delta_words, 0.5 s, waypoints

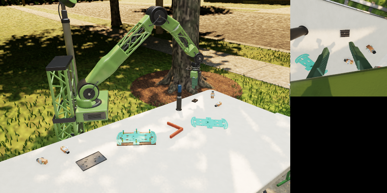R 384 735 1813, 0 100 -1, 47 0 89, 60. Base. Camera 1641, -1 41 91, 100 2 0

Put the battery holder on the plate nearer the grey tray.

R right 17 down 105 away 31 cw 9 tipright 1 B500500500
